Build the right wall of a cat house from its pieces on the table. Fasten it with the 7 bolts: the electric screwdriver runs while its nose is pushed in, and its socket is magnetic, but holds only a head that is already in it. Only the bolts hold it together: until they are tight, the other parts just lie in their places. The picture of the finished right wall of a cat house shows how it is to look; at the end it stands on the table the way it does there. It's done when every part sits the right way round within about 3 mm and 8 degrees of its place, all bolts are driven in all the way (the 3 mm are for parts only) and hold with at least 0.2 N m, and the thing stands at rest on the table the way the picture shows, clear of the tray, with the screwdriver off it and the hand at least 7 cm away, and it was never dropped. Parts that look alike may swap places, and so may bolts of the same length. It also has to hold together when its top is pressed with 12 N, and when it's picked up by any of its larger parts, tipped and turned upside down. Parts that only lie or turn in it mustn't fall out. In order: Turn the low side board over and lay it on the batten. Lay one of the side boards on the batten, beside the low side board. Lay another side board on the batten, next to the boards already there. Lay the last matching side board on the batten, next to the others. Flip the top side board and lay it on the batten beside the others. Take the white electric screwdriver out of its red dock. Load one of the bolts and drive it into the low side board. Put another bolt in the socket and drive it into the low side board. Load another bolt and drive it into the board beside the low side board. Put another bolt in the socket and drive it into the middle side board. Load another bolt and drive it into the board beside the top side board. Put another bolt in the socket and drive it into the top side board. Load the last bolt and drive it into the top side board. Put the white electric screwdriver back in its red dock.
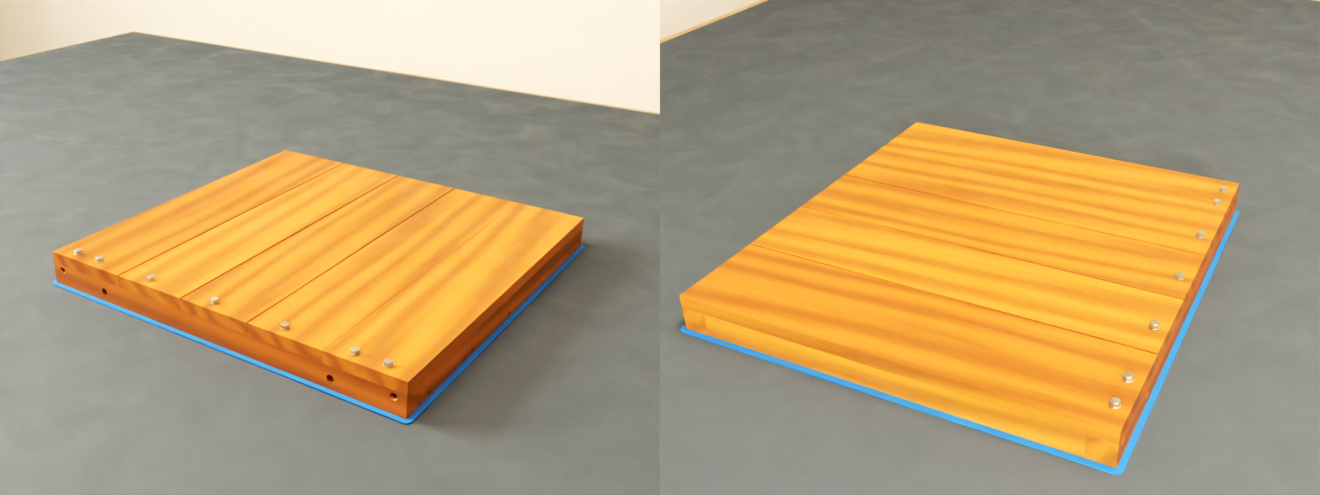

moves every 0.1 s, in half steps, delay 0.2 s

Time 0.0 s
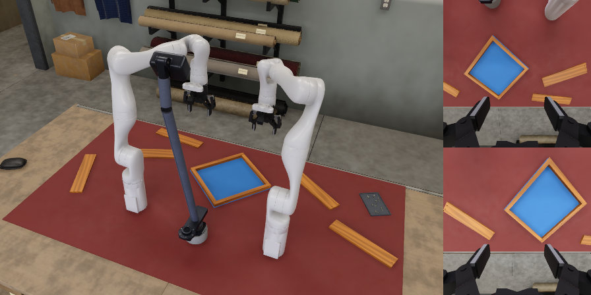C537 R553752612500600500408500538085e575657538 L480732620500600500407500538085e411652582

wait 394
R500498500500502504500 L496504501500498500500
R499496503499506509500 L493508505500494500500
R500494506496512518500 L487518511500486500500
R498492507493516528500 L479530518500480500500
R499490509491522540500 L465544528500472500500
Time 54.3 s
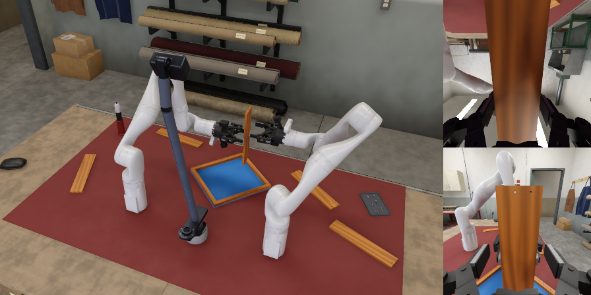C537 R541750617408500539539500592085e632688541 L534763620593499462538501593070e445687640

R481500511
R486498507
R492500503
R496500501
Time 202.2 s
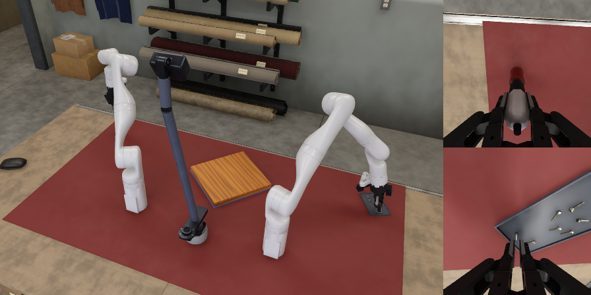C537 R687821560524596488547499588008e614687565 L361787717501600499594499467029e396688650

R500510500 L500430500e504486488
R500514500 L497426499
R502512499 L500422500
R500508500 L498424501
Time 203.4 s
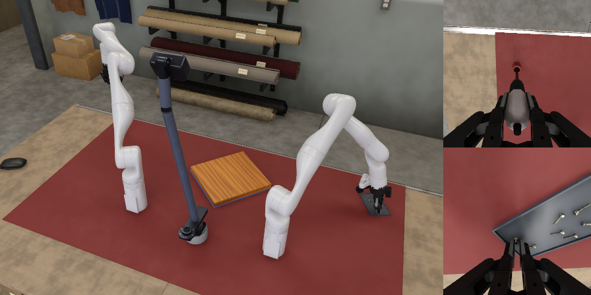C537 R688824560524596488547499588008e616688565 L360753717500600500594500467029e393684646

hold
hold
hold
hold
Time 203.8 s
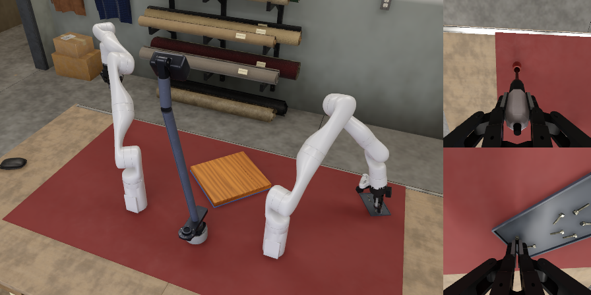C537 R688824560525596488547499588002e616688565 L360753717500600500594499467029e393684646

R497500499
R497492497e493498505
R497484499
R503478501
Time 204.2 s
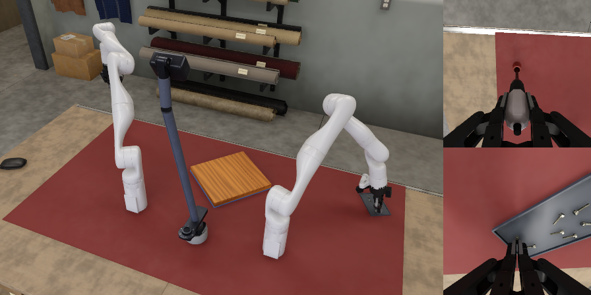C537 R687823560524596488547500588001e615688565 L360753717500600500594500467029e393684646

R501484502
hold
hold
hold
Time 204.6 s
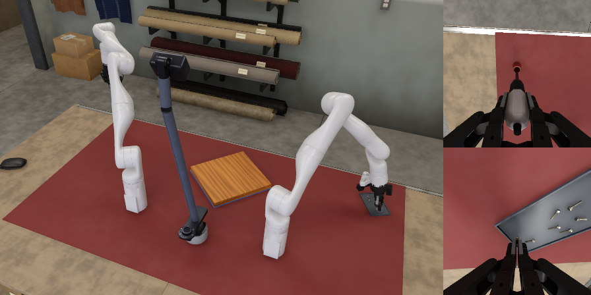C537 R687820560524596488547499588001e614687565 L360753717500600500594500467029e393684646

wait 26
R496498501501500502500 L506498498
R489496506501502504500 L511498496499500498500
R477494513503502508500 L524498491499500496500
R463492522504502511500 L537498484497500492500
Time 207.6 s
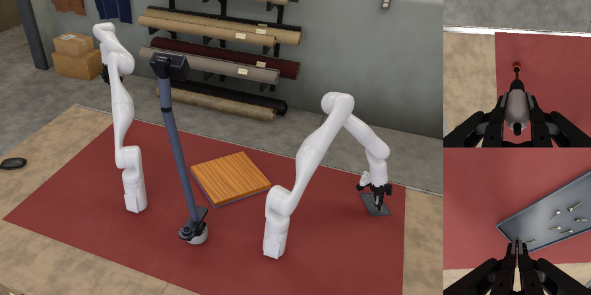C537 R687820560523597488548500588001e614686564 L362753717501600499594499467029e393684646

R448486528506504515500 L557500477496500489500
R435482537507506519500 L567500469495500487500
R422482544508508523500e481482494 L582504463493502486500
R412480552510508526500 L589502459492500484500
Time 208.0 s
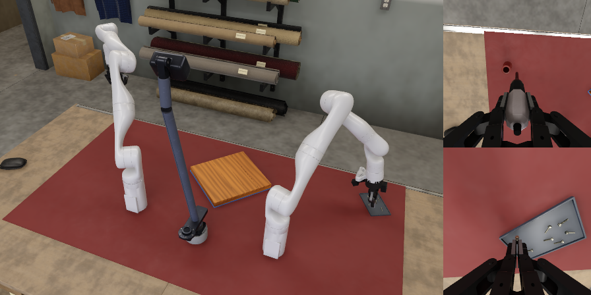C537 R676817566513599491550501587001e611683562 L372754712508600497594491467029e397680642

R409480553510508528500 L597504456491500482500e533474473
R409480555510508528500 L593502457493500481500
R409480555510508528500 L594502459493500481500
R411480552510506528500e496494495 L595502458491500482500
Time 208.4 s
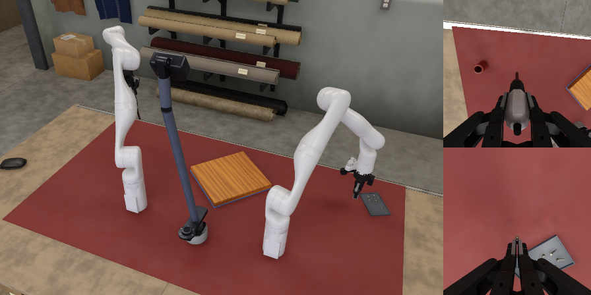C537 R658813576495600498555504584001e607679561 L392755703520598492592478467029e403674636

R410478550511508530500 L599502457491500482500
R406478552511508530500 L597502456491500482500
R408476551510508528500 L594504455493500481500
R408478551510508528500 L596504454493502481500
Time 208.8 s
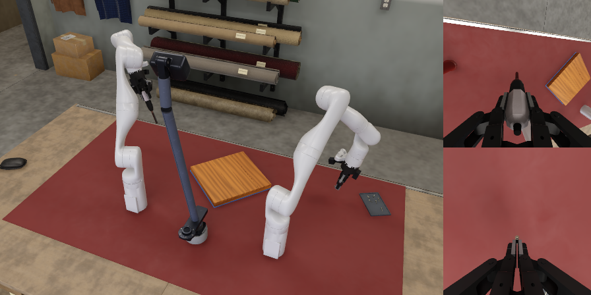C537 R639809587475597506558510581001e606677559 L412756694532594487589465469029e408669630

R408478551510508528500e500500500 L597504456491500482500
R407478549511508530500 L594504455491500482500
R408476551511508530500 L592506455493500481500
R414476549510508528500 L595500458493500481500
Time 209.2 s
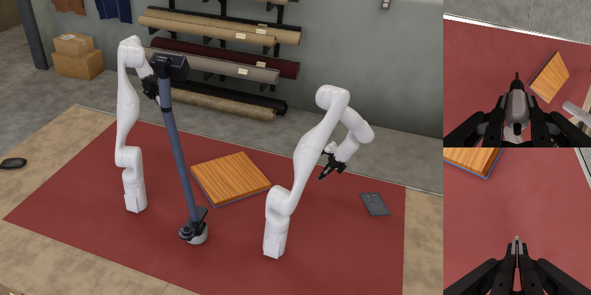C537 R619804598457589515559516579001e605677559 L432757685544588481583452472029e411666625

R414476549510508528500 L595502458492500484500e522492485
R412478550510508528500 L597504456491500482500
R410478550512508527500e501506508 L597504458493500481500
R409476553512508527500 L596504460493500481500
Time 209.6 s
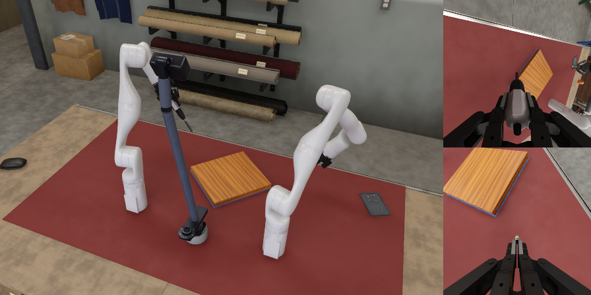C537 R601799608442578523560522577001e606677559 L452758676555581477576441474029e415664621

R414478549510508526500 L596504460493500481500
R419482545509508524500 L595506458493500481500
R432486536508508521500 L595504456493500481500
R448488528506506517500 L595502458493500481500
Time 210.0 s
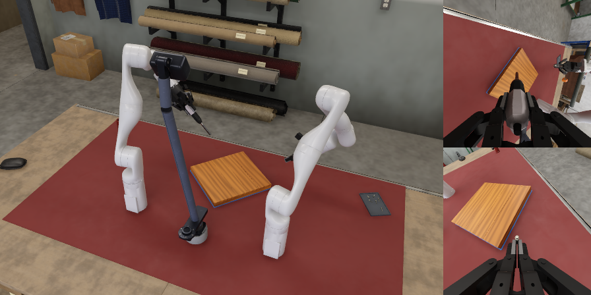C537 R582794619430564532560528575001e607679561 L472760667565571473568430478029e418664619

R465492519506504511500 L594502459493500481500
R477496513505502507500 L595502458491500482500
R488498507501502504500 L597502458491500482500
L597502458493500481500
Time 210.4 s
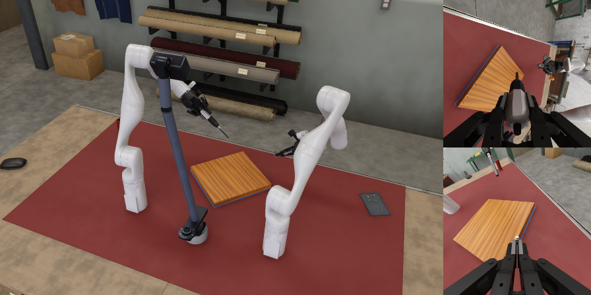C537 R574792623426557536559530575001e607680562 L490760659572563470560422481029e420664620

L590502460494500483500e529510510
L580504464494498483500
L568502471494498485500
L555502475496500489500
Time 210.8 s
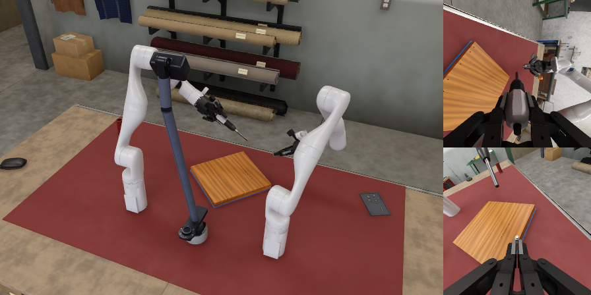C537 R573792624426556537559531574001e608680562 L512761650580551467549414486029e427667622

L541500483497500492500
L526498490498500494500
L512498498
hold
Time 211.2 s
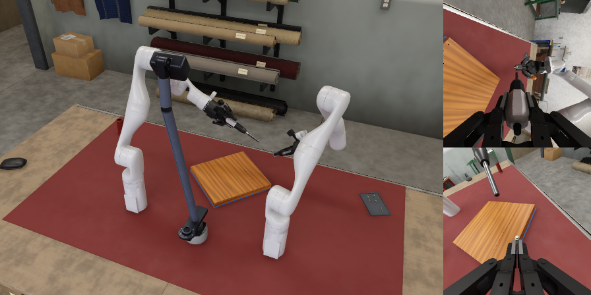C537 R573792624426556537559530574001e608680562 L521761646582545466544411488029e430669624

L500500500499500498500
L500498500
hold
hold
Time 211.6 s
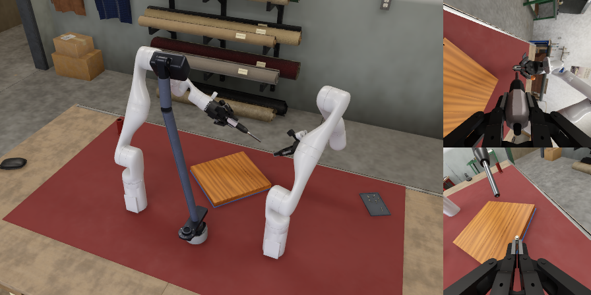C537 R573792624426556537559530574001e608680562 L521761646583544466543411488029e430669624

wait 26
R500502500497496499500 L509502497501500504500
R501504502495494493500 L521504494503500509500
R500508504490488489500 L542508487507500519500
R501510508485482482500 L556514486513500529500e551486447
R501514508478476476500 L568516481514500533500e574492434
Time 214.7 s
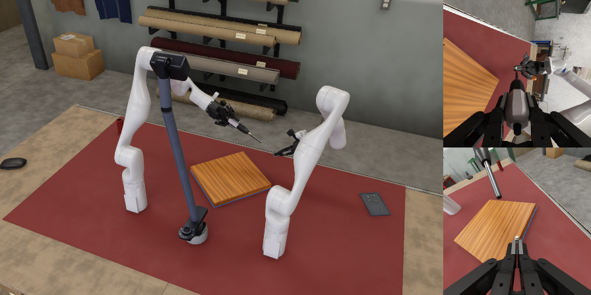C537 R573793624426558534558531575001e607680563 L523762645581547466546412487029e431669623

R502516510474472471500 L567516486514500533500e581498432
R502518512472470470500 L552512489512500527500
R500518513472470470500 L535508491509500518500
R498514511475474473500 L516504496
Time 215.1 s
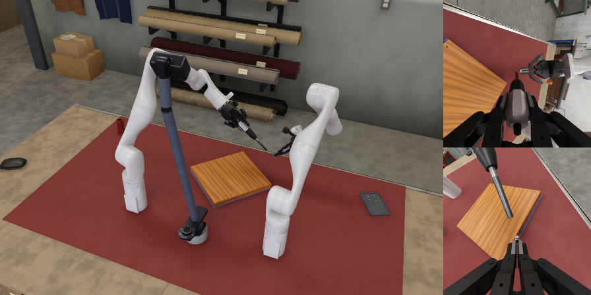C537 R574796626434574510550534580001e595681573 L537766642566569471566428479029e448668609

R493508509481478477500 L506502498
R488506507488484485500 L500500500502500499500
R485502506492490490500
R489500504 L500498500500500500500
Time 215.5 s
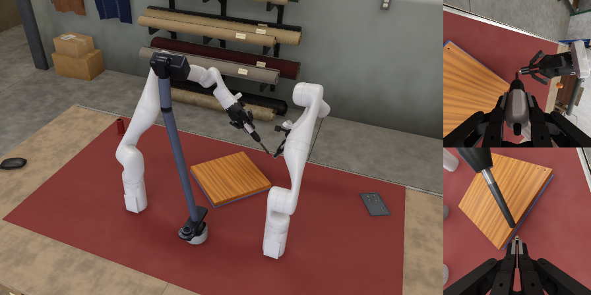C537 R573798628448584487542538582001e585686581 L541767641562573474570432477029e450668608

R488500502e485502506 L500498500
R494500500
hold
hold
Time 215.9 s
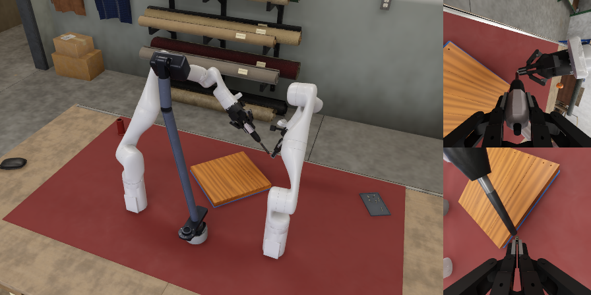C537 R571798629451585484541539582001e582686583 L541767641562574474570433477029e450668607

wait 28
R500498500
R498498501499500498500
R496496501
R494496502
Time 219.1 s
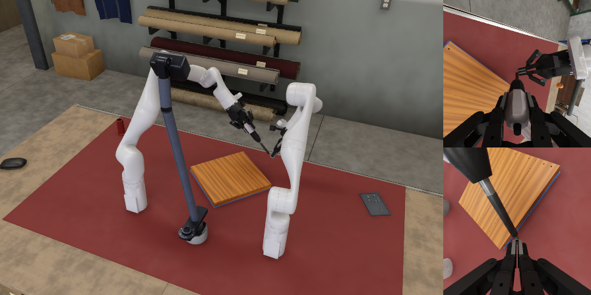C537 R570798628451585484541539582001e582686583 L541767641562574474570433477029e450668607

R496496501
R496496501500502500500
R498496501
R497496499500500500500
